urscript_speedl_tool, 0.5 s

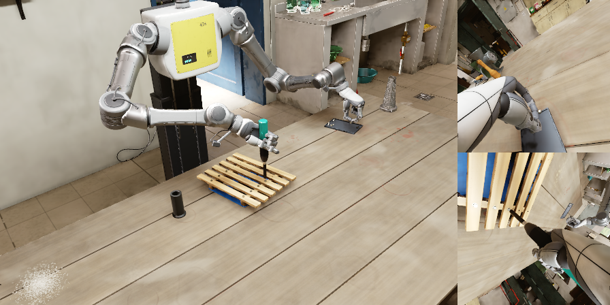R 109 684 1180, 73 26 -63, 46 49 74, 0, tips 25 83 120, 25 78 91, 6 49 78, -12 46 76. L 492 824 1639, -1 100 -2, -82 0 57, 0, tips 19 -45 122, 21 -56 123, 7 -49 68, -11 -46 60. Base. Camera 876, -4 50 87, 100 7 0

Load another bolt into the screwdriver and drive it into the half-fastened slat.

speedl(in_tool([-0.086, -0.006, -0.011, 0.01, 0.01, 0.01]), a=5) # right
rq_move(255) # right
set_thumb([0.000, 0.000, 0.000]) # right
set_index([0.000, 0.000, 0.000]) # right
set_middle([0.000, 0.000, 0.000]) # right
set_ring([0.000, 0.000, 0.000]) # right
speedl(in_tool([0.109, 0.002, -0.051, -0.18, 0.59, 0.11]), a=5) # left
rq_move(255) # left
set_thumb([0.000, 0.000, 0.000]) # left
set_index([0.000, 0.000, 0.000]) # left
set_middle([0.000, 0.000, 0.000]) # left
set_ring([0.000, 0.000, 0.000]) # left
set_base([0.000, 0.000, 0.000])
